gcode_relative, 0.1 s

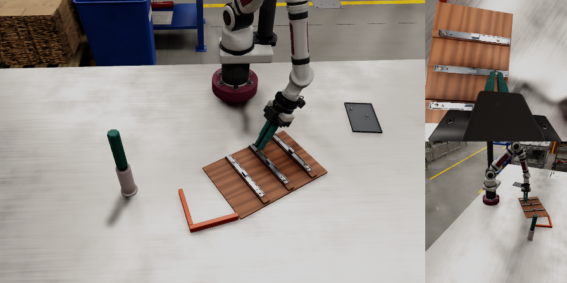R 335 52 802, 17 -39 -90, -87 -49 5, 6. Camera 1082 -115 1591, -70 2 -72, 3 100 0

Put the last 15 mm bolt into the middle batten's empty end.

G91 G1 X-0.1 Y-0.8 Z-1.6 A0.0 B0.0 C0.0 S0.0
